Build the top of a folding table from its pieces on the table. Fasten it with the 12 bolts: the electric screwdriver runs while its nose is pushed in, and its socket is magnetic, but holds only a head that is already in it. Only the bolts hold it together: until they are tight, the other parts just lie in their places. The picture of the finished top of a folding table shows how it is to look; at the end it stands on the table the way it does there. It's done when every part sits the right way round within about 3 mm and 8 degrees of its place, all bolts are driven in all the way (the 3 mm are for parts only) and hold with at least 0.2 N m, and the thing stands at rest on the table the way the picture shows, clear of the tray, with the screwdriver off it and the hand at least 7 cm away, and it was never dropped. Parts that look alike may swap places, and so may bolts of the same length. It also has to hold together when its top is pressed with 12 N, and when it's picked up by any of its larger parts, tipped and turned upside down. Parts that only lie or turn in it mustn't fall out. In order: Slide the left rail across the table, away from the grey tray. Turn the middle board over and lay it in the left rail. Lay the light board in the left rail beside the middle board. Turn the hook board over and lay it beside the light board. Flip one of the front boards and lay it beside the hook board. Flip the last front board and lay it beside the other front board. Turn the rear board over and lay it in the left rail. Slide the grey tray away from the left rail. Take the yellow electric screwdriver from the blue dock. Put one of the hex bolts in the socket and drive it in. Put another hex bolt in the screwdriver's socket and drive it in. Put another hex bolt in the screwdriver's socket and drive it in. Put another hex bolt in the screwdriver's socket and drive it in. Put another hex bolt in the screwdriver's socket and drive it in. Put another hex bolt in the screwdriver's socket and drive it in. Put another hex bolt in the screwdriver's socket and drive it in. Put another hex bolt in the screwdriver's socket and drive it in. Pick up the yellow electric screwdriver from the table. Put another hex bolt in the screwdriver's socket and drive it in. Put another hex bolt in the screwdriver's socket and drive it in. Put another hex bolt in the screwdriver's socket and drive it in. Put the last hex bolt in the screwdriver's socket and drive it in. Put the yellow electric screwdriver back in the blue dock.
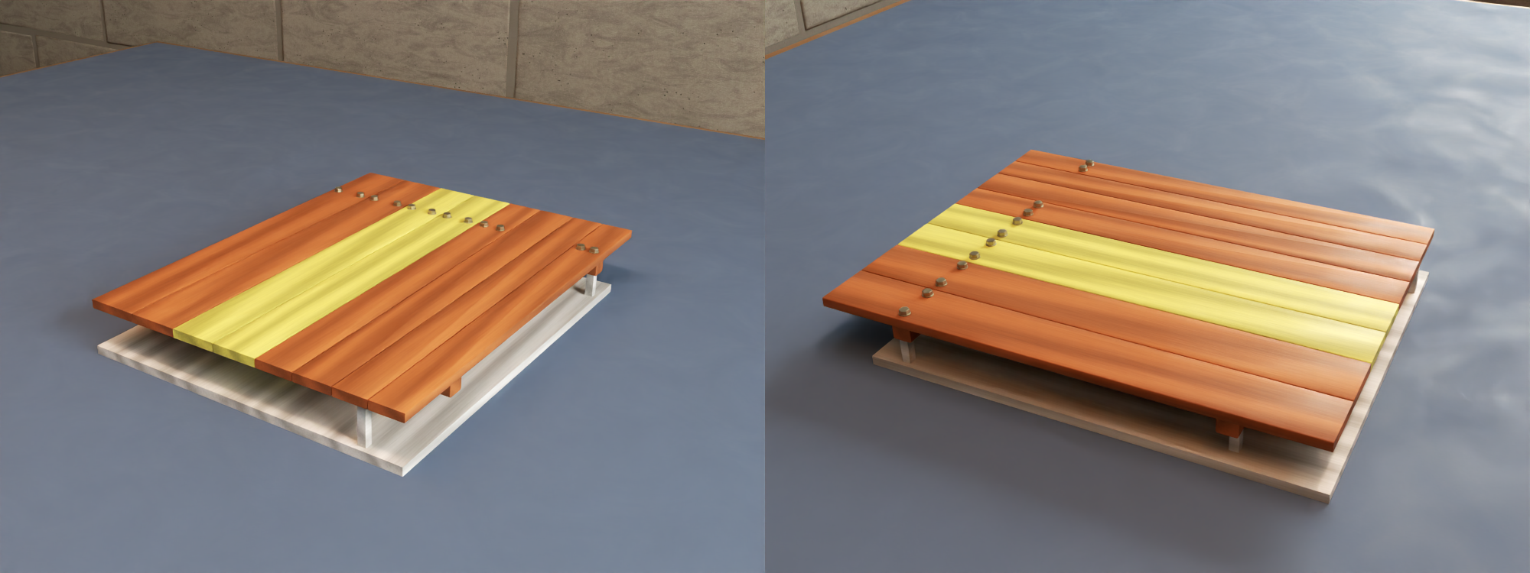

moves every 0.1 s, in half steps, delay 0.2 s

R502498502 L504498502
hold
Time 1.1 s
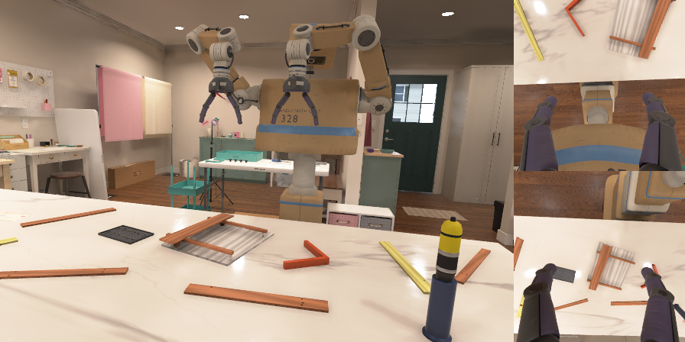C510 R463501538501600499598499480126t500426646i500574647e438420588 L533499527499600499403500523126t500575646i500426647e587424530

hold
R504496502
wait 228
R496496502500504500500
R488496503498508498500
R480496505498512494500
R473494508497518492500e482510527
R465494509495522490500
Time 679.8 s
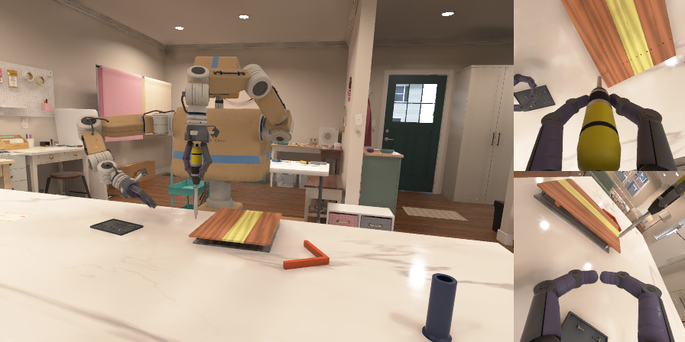C510 R411578512584538462495435424002t500490628i500508628e326515577 L450542486500600500580499440025t500521645i500480646e496468526

R406510507516468583500 L506500498498502500500
R416520506524480580500e571440429 L504498502
R430534505525492572500 L502498502
R448542504523498562500e581492426
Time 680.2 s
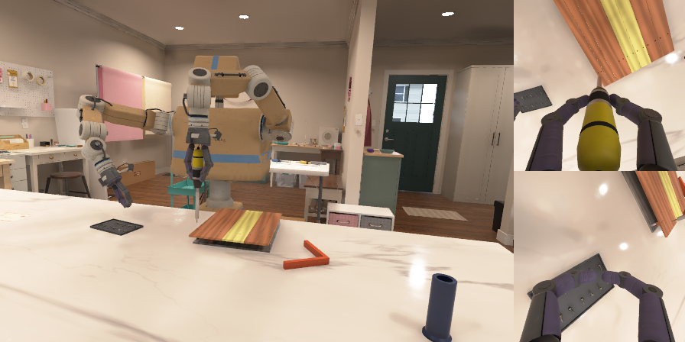C510 R388580513556582486552453428006t500488630i500511630e332495570 L452544482500600500578500438025t500521645i500480646e496469525

R464540505518500549500
R482532505512502531500
R492522503507502518500
R500510502503502508500
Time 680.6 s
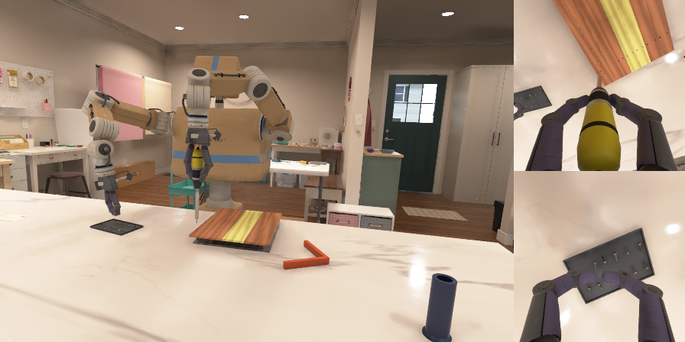C510 R374589514514599503566493425006t500488630i500511630e346492557 L452544482501600500578499437025t500521645i500480646e495470525

hold
hold
hold
hold
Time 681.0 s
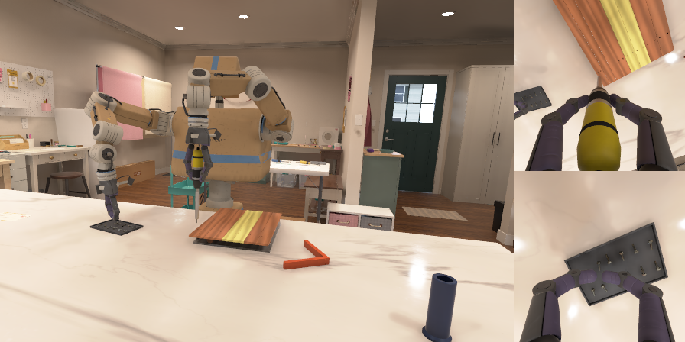C510 R373591514509599505566498424006t500488630i500511630e350493554 L452544482501600499578499437025t500521645i500480646e496469525

hold
hold
hold
hold
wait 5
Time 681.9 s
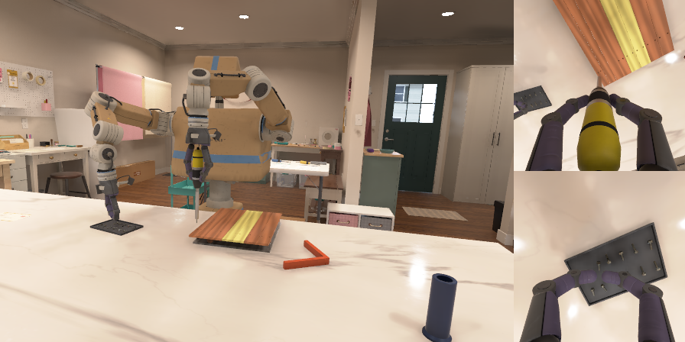C510 R373591514509599505566498425006t500488630i500511630e350493554 L452544482500600499578499437025t500521645i500480646e496470525

hold
hold
hold
hold
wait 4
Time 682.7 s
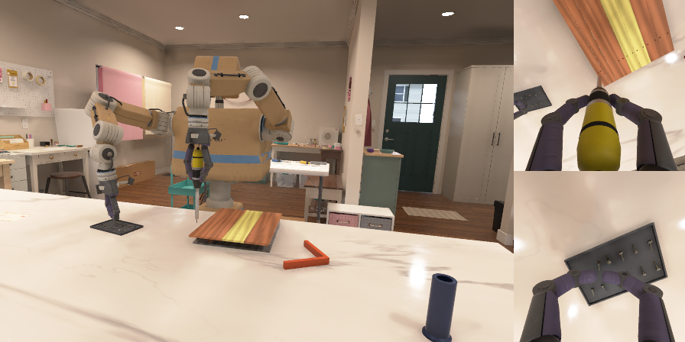C510 R373591514509599505566498425006t500488630i500511630e350493554 L452544482500600499578499437025t500521645i500480646e496470525

hold
hold
hold
hold
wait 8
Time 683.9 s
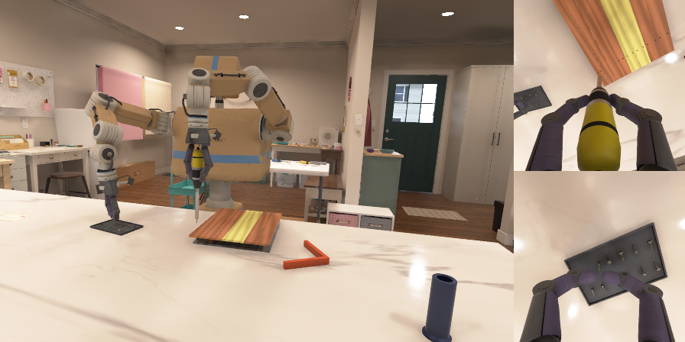C510 R373591514509599505566498425006t500488630i500511630e350493554 L452544482500600499578499437025t500521645i500480646e496470525

hold
hold
hold
hold
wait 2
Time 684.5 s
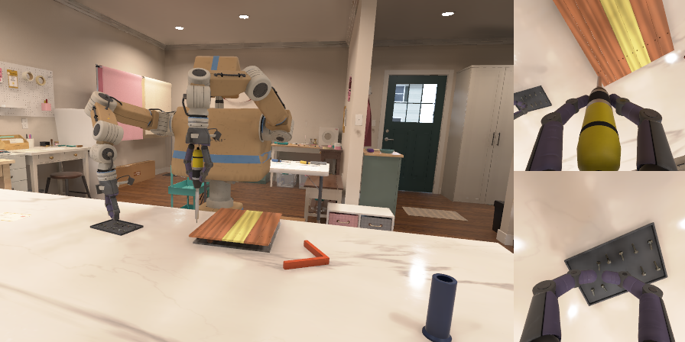C510 R373591514509599505566498425006t500488630i500511630e350493554 L452544482500600499578499437025t500521645i500480646e496470525

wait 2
R500504502
R500512502500498502500e503522492
R502516502
R502516504
R502514504
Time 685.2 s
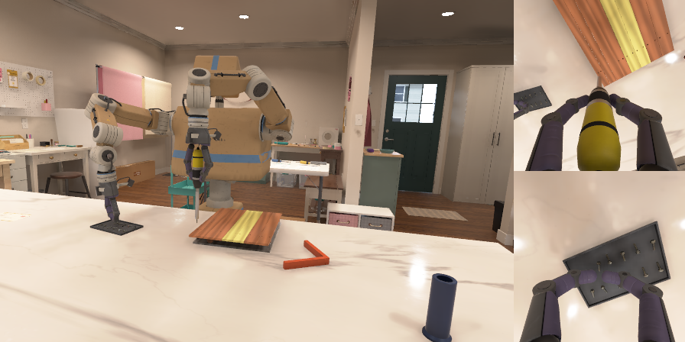C510 R373593514508600506566499425006t500488630i500511630e350495553 L452544482500600499578499437025t500521645i500480646e496469525

R502508502
R502504502
hold
R502500502
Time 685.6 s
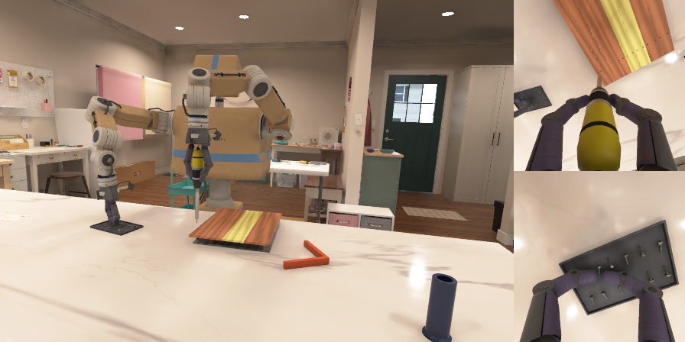C510 R373596514508600506566499425006t500489630i500511630e350497553 L452544482500600499578499437025t500521645i500480646e496469525

hold
Rt500502500i500497499
R502502502t500504498i500494497
R502504502t500505498i500493496
R502504504
Ri500496499
hold
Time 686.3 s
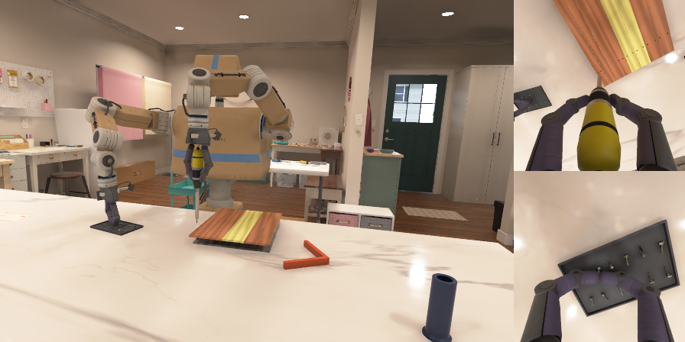C510 R373597514508600505566499425000t500492627i500507628e350498552 L452544482500600499578499437025t500521645i500480646e496469525

hold
hold
Rt500503500
Ri500495498
hold
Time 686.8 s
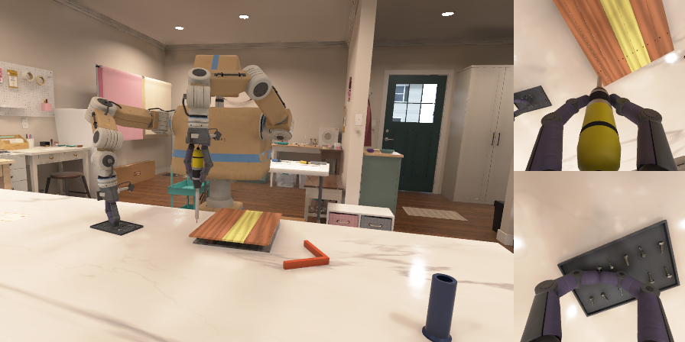C510 R373597514508600505566499425000t500492627i500507628e350498552 L452544482500600499578499437025t500521645i500480646e496469525

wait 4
R502498504t500502500i500496499
R502494504t500501500
R502490504i500497499
R502484502t500502499i500496498
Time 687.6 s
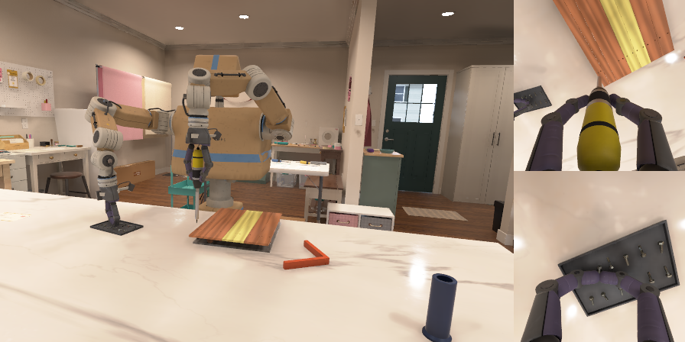C510 R373597514508600505566499425000t500493628i500507629e350498552 L452544482500600499578499437025t500521645i500480646e496469525

R502484502
R500488502
hold
hold
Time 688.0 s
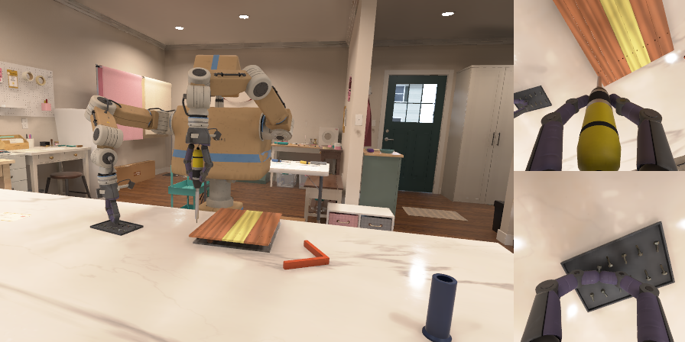C510 R373594514508600505566499425000t500492629i500506629e350497553 L452544482500600499578499437025t500521645i500480646e496469525

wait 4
Rt500502500
hold
hold
Rt500502499
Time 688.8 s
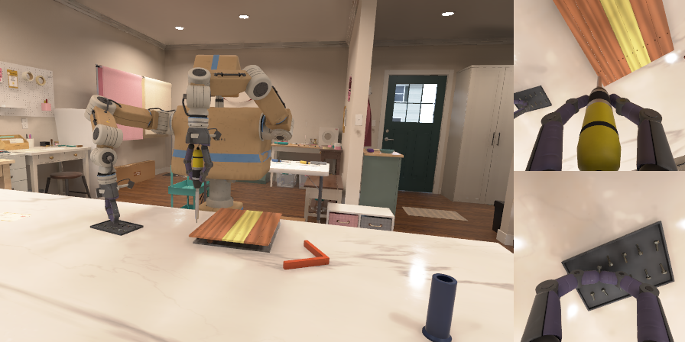C510 R373594514508600505566499425000t500493629i500507629e350496553 L452544482500600499578499437025t500521645i500480646e496469525

hold
hold
hold
hold
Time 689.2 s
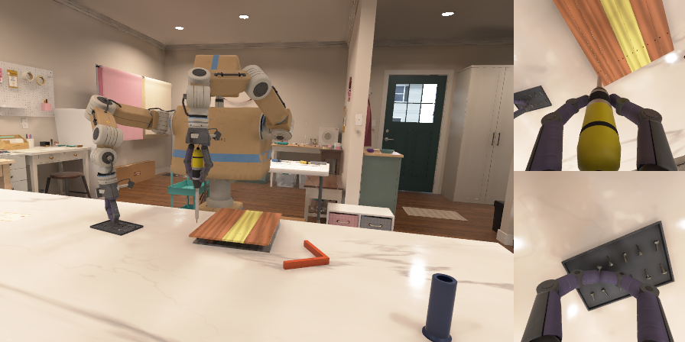C510 R373594514508600505566499425000t500493629i500507630e350496553 L452544482500600499578499437025t500521645i500480646e496469525

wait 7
Ri500495497
hold
hold
hold
hold
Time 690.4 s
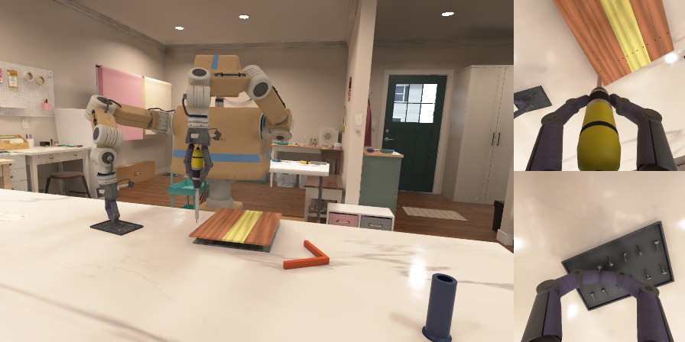C510 R373594514508600505566499425000t500493629i500507630e350496553 L452544482500600499578499437025t500521645i500480646e496469525

hold
hold
hold
hold
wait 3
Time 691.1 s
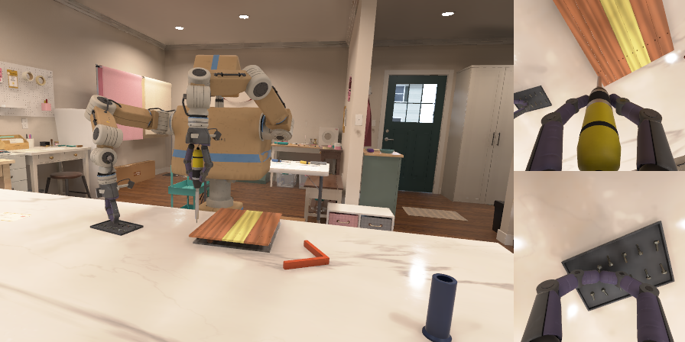C510 R373594514508600505566499425000t500493629i500507630e350496553 L452544482500600499578499437025t500521645i500480646e496469525

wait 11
L504498506
L505504508
L505510510
L505516512
